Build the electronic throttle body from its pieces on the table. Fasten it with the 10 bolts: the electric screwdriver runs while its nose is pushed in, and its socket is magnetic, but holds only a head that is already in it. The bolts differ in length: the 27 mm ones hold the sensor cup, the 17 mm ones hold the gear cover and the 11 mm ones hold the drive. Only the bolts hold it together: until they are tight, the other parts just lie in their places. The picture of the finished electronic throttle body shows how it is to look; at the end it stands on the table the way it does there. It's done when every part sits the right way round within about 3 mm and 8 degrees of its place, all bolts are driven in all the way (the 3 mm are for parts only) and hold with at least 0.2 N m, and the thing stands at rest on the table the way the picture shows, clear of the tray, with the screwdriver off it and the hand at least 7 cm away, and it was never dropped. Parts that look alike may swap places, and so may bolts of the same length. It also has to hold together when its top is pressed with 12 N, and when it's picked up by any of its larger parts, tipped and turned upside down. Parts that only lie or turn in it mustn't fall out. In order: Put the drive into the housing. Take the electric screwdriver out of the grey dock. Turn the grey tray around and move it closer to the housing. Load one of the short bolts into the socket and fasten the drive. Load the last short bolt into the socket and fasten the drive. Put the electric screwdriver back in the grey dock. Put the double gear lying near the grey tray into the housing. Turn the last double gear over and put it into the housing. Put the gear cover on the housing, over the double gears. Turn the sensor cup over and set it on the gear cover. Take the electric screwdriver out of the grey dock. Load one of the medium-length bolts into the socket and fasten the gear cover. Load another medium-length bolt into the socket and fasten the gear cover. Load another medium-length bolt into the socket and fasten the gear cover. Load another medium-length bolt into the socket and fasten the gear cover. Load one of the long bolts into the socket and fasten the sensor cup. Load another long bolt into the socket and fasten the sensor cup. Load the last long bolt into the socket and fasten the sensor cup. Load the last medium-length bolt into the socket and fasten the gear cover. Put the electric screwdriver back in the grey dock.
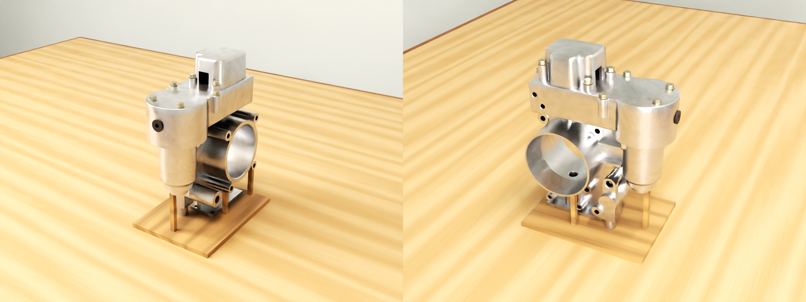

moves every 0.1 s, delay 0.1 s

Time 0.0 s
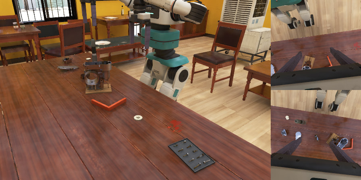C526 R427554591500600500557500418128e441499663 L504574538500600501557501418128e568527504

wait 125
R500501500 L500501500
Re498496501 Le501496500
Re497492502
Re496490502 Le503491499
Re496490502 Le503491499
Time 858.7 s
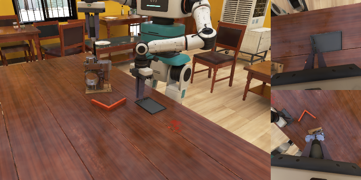C526 R444562527500600499402500522030e435506601 L504632491497600499558501418013e581554491

hold
hold
hold
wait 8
R500500501 L500501500
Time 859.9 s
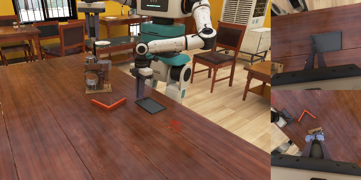C526 R444562527500600499402500522030e435506601 L504632491497600499558501418013e581554491

R500503501 L501506500500500499500
R500505502 L501510500
R500505501 L501510499
R500503500 L501508500
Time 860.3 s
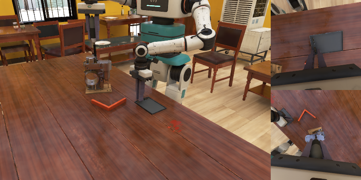C526 R444563527500600499402500522030e434507601 L504635490498600499558500418013e580555491

R500502500 L500506500
R500501500 L500504500
L501503499
L502502498
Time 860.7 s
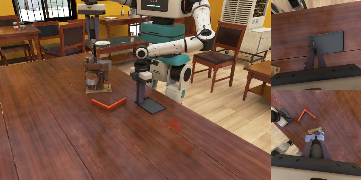C526 R444564527500600499402500522030e434508601 L505637490498600499558500418013e580556492

hold
L501503498
hold
hold
hold
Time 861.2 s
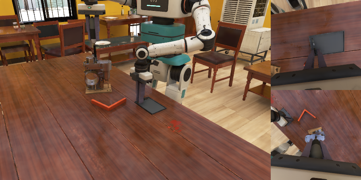C526 R444564527500600499402500522030e434508601 L505637490497600500558501418014e580556492

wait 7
R500500499
R500498500
R500496500
hold
R501498499
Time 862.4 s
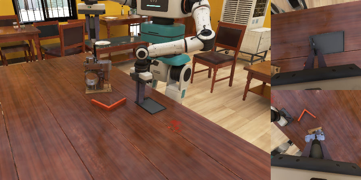C526 R444564528500600499402500522030e434507601 L505637490498600500558501418014e580556492

R501500500
R500502500
R499503500
R499502500
